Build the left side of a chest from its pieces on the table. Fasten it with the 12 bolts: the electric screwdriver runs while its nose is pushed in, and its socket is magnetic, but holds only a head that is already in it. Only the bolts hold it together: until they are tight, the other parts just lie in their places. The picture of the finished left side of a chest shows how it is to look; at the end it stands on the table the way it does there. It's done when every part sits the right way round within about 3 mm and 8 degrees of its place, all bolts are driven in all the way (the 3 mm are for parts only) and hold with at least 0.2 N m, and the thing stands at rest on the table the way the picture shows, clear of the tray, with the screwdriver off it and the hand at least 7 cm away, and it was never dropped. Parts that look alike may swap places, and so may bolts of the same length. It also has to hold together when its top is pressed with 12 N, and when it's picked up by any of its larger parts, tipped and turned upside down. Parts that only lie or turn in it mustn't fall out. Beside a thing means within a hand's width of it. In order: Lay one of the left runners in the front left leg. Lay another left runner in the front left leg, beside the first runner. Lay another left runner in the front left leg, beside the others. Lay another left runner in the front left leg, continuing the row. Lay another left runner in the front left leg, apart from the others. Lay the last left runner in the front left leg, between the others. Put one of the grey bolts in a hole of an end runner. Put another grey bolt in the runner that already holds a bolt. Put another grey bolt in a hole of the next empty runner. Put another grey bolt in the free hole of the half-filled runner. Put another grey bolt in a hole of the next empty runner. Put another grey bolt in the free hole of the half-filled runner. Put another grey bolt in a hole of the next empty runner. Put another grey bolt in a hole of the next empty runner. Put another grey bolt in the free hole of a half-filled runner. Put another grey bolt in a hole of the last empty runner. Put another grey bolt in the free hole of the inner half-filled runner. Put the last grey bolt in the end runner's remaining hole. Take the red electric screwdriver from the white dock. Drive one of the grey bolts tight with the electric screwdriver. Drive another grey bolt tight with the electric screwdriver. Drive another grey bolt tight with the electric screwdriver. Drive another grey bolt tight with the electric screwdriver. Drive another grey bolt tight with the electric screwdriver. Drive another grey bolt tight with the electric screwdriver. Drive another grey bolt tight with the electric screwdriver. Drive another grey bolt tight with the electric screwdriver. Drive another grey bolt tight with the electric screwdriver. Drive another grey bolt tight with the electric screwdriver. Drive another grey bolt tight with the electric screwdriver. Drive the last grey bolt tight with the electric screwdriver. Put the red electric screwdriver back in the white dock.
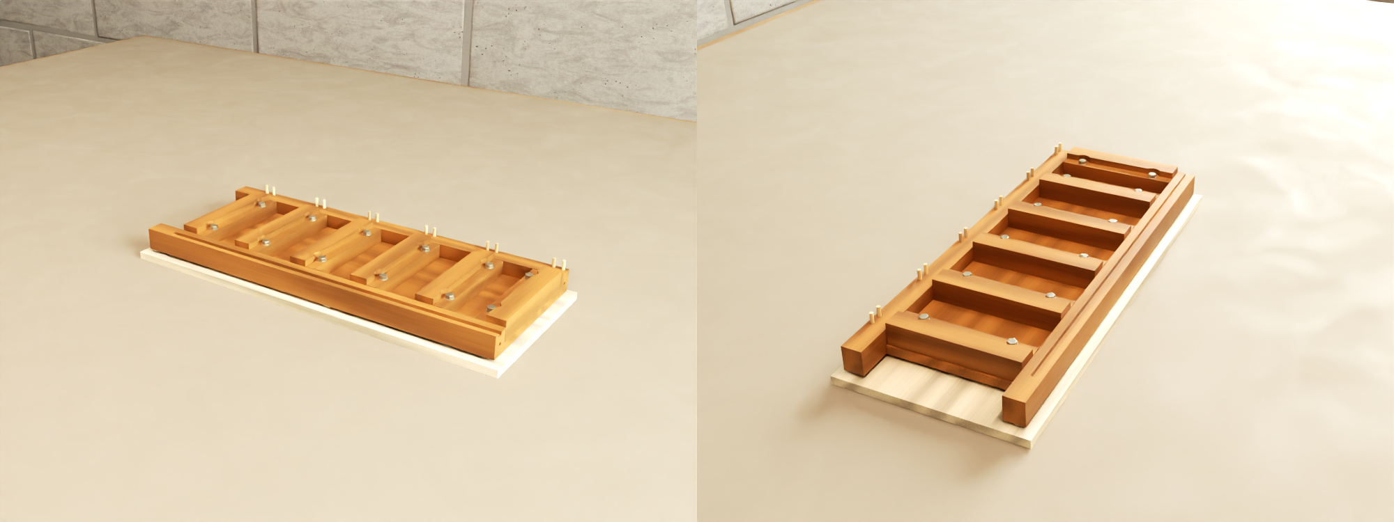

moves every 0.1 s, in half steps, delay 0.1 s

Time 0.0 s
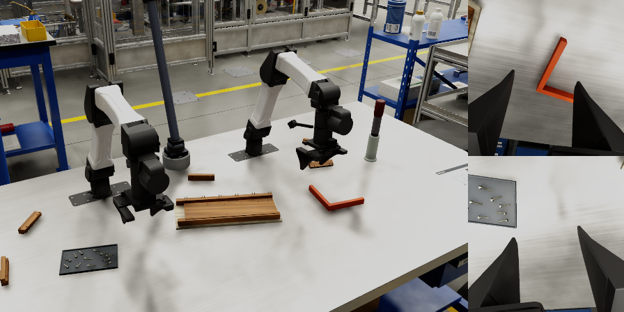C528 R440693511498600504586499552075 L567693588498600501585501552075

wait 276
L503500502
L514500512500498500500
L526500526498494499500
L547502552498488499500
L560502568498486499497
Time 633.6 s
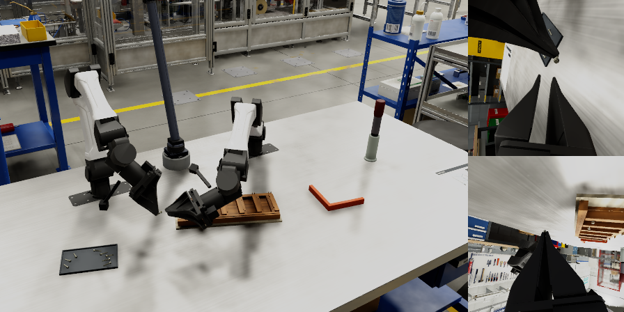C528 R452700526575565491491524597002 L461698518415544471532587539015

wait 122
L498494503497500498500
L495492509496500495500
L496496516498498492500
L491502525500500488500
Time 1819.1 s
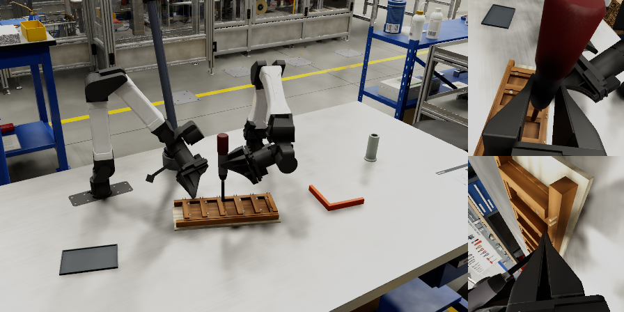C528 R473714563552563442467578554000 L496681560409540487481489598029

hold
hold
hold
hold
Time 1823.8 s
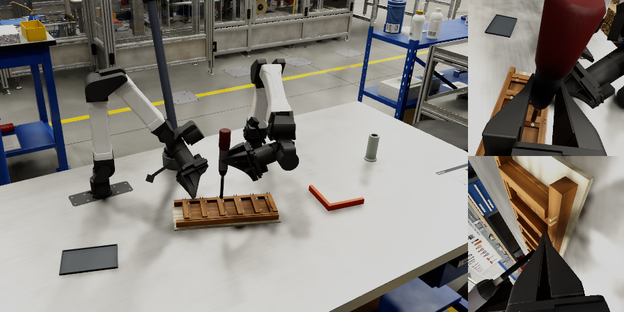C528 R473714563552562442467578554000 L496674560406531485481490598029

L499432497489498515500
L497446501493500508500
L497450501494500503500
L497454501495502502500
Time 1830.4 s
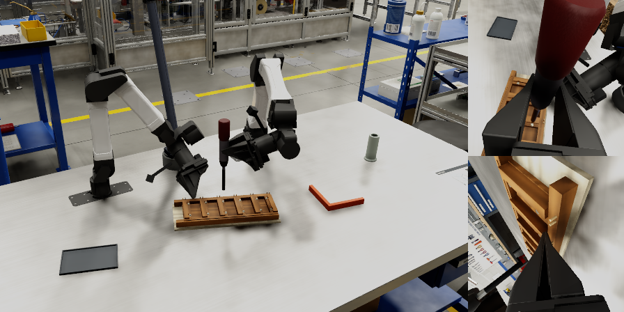C528 R473714563552562442467578554000 L497668560408537486481490598029

R470552513514494520500 L537468484494488510500
R475544511512496516500 L564464476492480509500
R482534508509498512500 L581462474492476509500
R488522505507498508500 L591462478492474509500
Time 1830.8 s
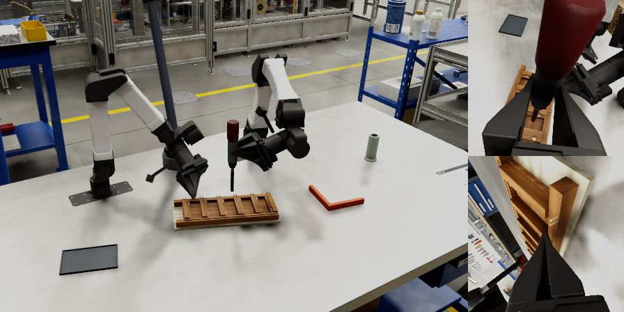C528 R473714563552562441467578553000 L507668557410538476470489595029

R495510502504500505500 L594464484492472509500
R497494501503500502500 L598462489491472508500
R497478496 L601462492491472508500
R498460495 L598460498489474508500
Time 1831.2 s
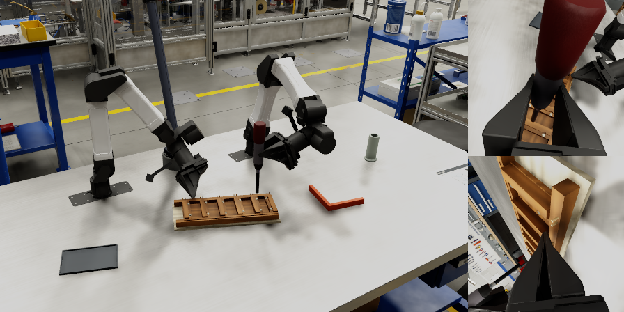C528 R472713562552562441467578553000 L524667554416538462455488588029

R491452483505500498508 L597460504490474506500
R473454466506500501500 L598460509488474505500
R451460452505502503506 L600462515487474507500
R431464443 L599462519489474508500
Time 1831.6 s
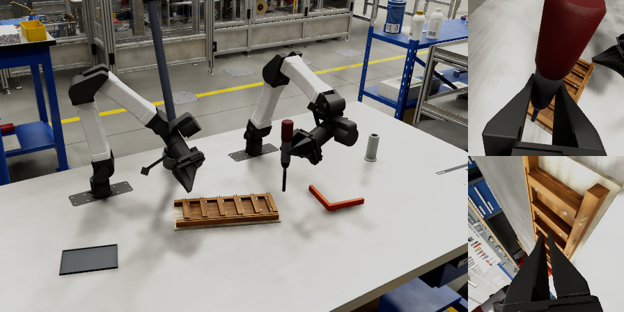C528 R467703556551564443467576556012 L547666555426539445437489577029

R417470444503500504508 L596460522490474506500
R408476448503498502500 L593456527486476504500
R405484456502498501507 L591456530485476503500
R407494466500498500500 L591460533486474504500
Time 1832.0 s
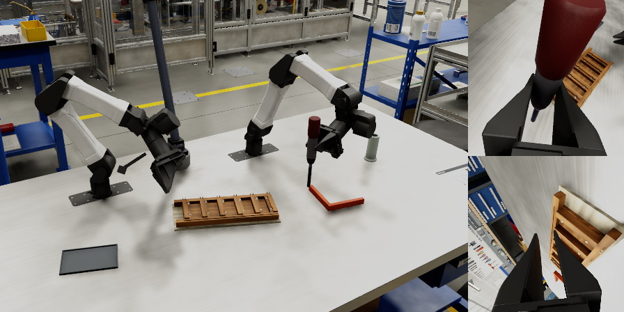C528 R451697545551565444467575557027 L566665560437540433424489564029

R417502476498498499503 L590460537486474504500
R437508485497498501500 L588462540488474505500
R460508494 L583460544490474506500
R478506499 L580462550489474508500
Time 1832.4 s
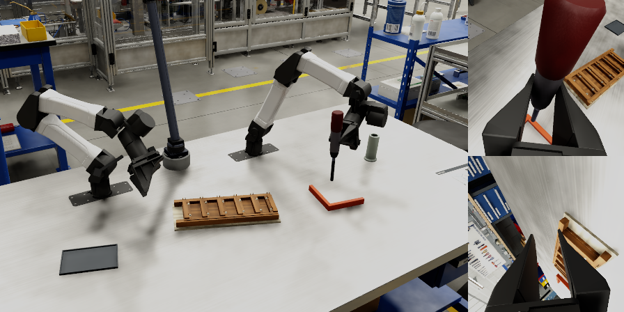C528 R439697542553564444467576556030 L584662568452540422413493549029

L577464555490476510500
L577466559491476508500
L576462561488474505500
L571456565487474502500
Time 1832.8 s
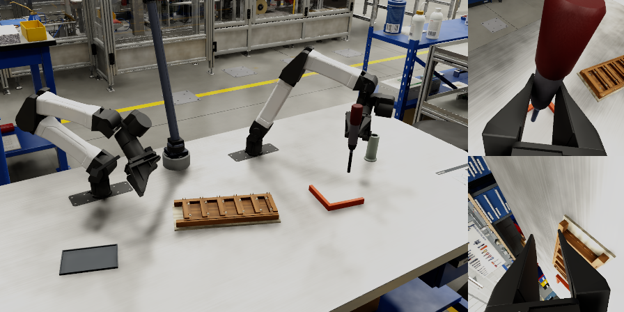C528 R438697542553563443467577556030 L600662580466540415406490533029

L570456567486474501500
R496506500 L571454570487474499500
L567458572487476499500
L559456575487476499500
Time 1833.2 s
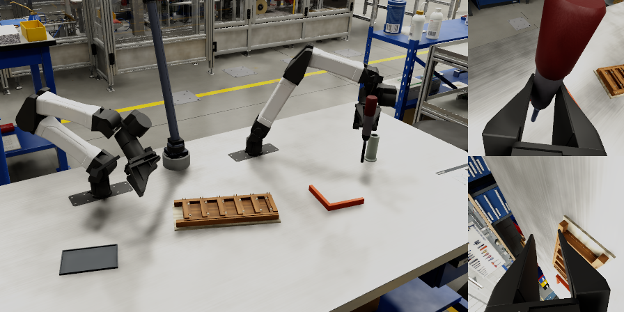C528 R438697541552563443468577556030 L612660592480541411402490517029

R499506502500498500500 L550458579487476499500
L547460579487476499500
L548464582488474498500
L544464585488474498500
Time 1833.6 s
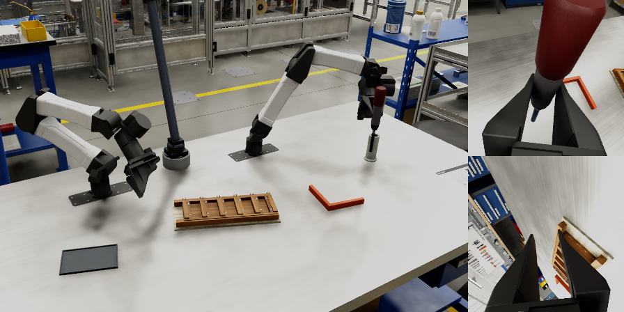C528 R438698541553563444467577555030 L623659607496541409400491500029

L542464588488476498500
L539462589486476497500
L535464589487476495500
L531466588487476495500
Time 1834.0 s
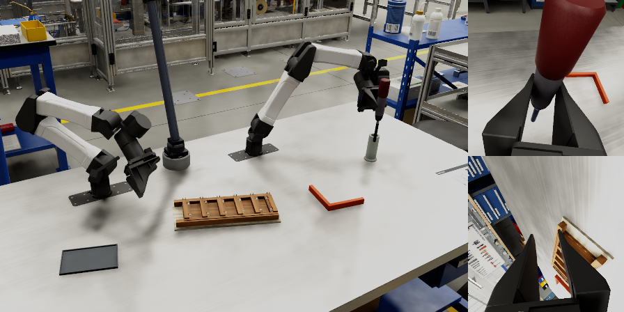C528 R438698541553564443467576556030 L632658628514541410402491480029

L527468579489478496500
L516470562489484496500
L512476539487490495500
L507478520
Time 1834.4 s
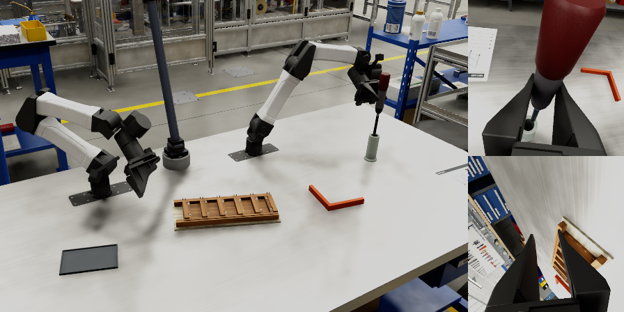C528 R438698541553564444467576556030 L636659641525541413406490468029

L503474506
hold
hold
L497462496489500491500
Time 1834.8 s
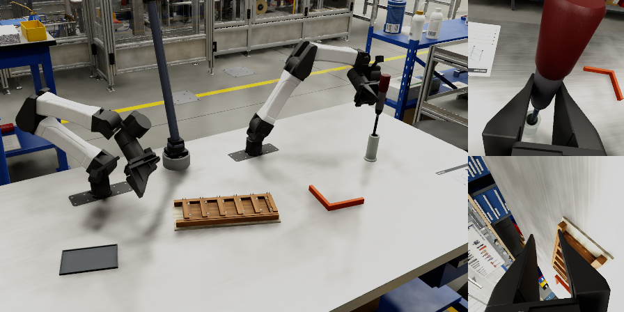C528 R438698541553564443467576556030 L636660642525541413406489468029

hold
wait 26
R499500502
hold
hold
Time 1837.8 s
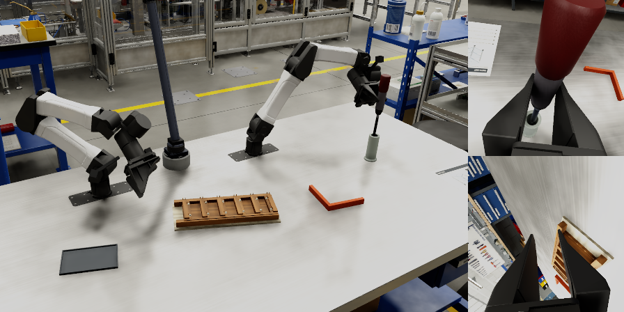C528 R438697542553563444467577555030 L637660642526541413406489467029

hold
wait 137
L495468497
L495478497488502489500
L497492496485502489500
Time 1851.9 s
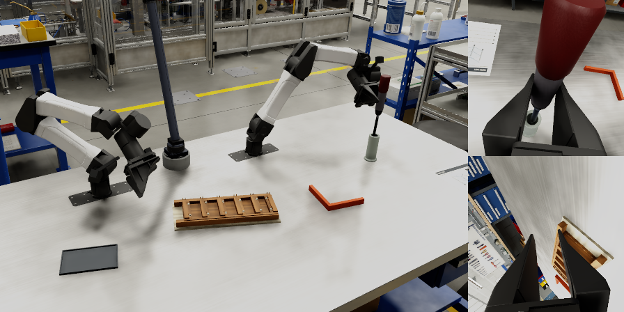C528 R438698542553564444467576555030 L636662642525541413406489468029

L498502499
L498512499485500489500
L500518500
L500516500
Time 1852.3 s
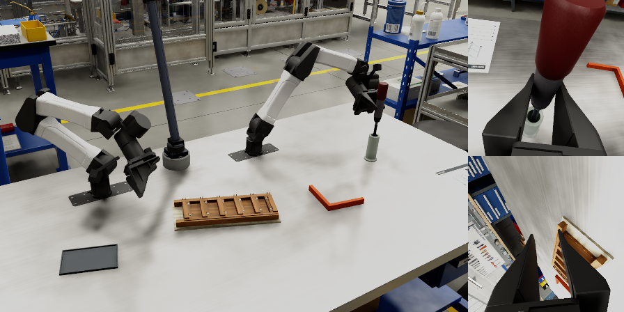C528 R438698542553564444467576555030 L636671642526539412406490468029

L500506500
L501498498
L501494498
L500492500
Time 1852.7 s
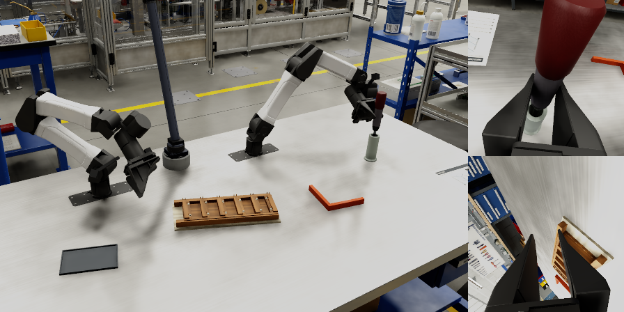C528 R438698542553564444467576555030 L637678643526539412406491468029

L501492498488502493500
L501490498
L501488498
L501484498491500492500
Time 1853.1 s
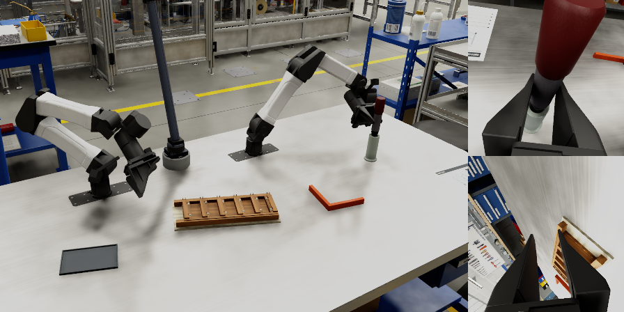C528 R438698542553563444467577555030 L636683642525539412406490468029

L501484503
L500484500
L501482498490500497500
hold
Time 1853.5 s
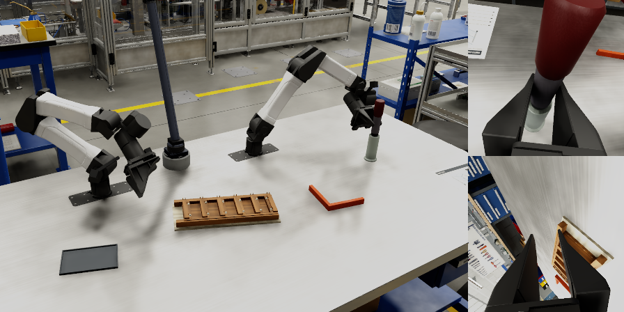C528 R438698542553564444467576555030 L637684643526539412406491468029

L501480498490500497500
hold
L500478500
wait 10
L499484497492500498500
L498496499497500501500
L497498501501500503500
L497496498
L499494502
L501492498
L502492501499498502514
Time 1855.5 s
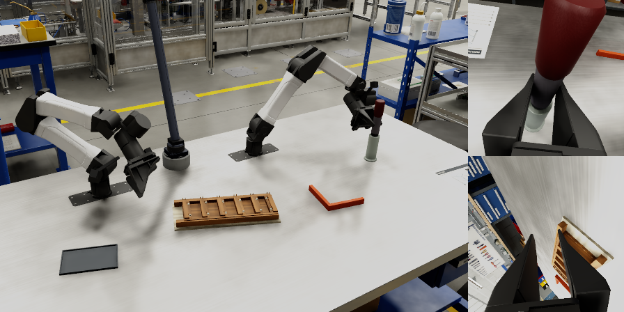C528 R438698542553564444467576555030 L636684642525539412406490469029

L500492500500498500512
hold
hold
L499496502500500500516
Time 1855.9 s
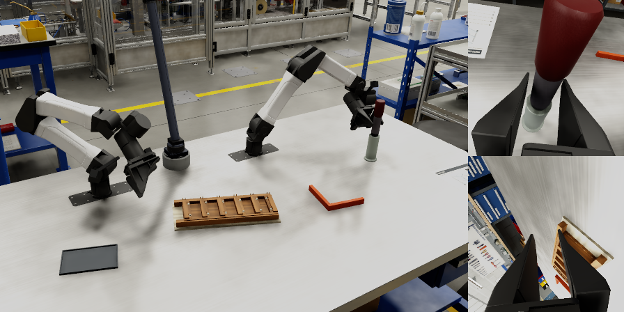C528 R438698542553564444467576555030 L636684642526539412406490468041

hold
L499494502501500498513
L500494509500500500500
L496490519
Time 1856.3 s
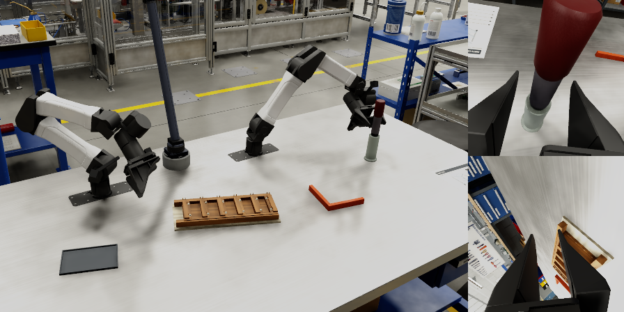C528 R438698542553564444467576555030 L636684643526539412406489468065

L493486528498500499500
L489488535
L487494539
L486496541
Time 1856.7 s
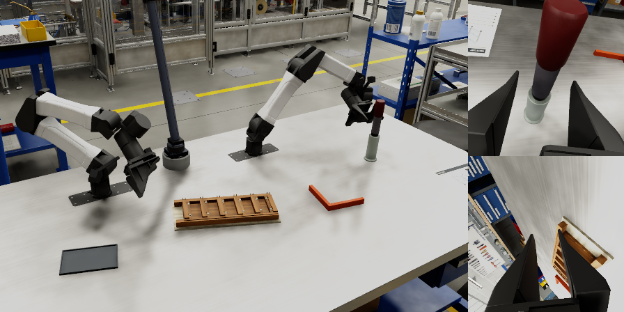C528 R438698542553564444467576555030 L634680649526538411406489468065

L486498538
L490500531
L494502519
L497502510
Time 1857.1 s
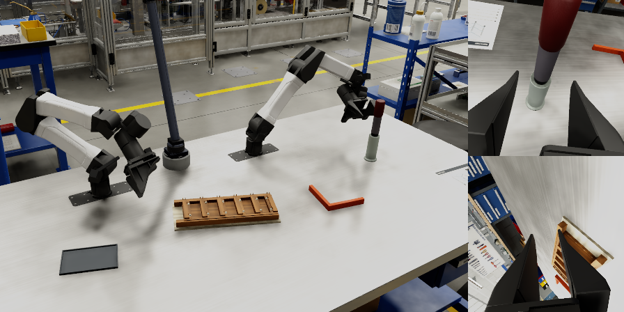C528 R438698542553564444467576555030 L632679655526538411406489468065

hold
hold
hold
hold
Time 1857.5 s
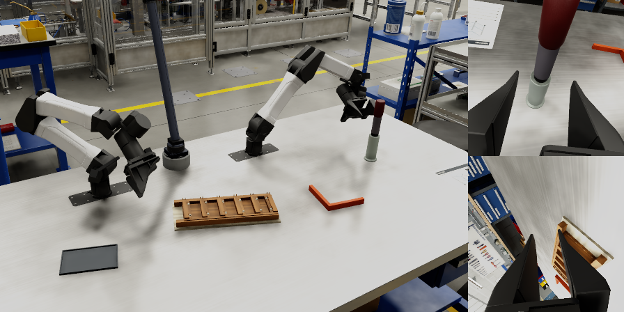C528 R438698542553564444467576555030 L631679655526538411406489468065

hold
hold
hold
hold
